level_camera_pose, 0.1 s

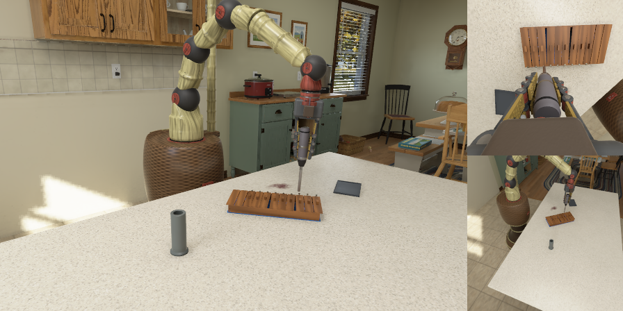R 243 282 1085, -4 100 3, -98 -5 18, 32. Base. Camera 474, 0 27 96, 100 -2 0
R561571521496600503402495518032 B500500500

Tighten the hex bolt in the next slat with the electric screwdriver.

R560571521499600503402498517000
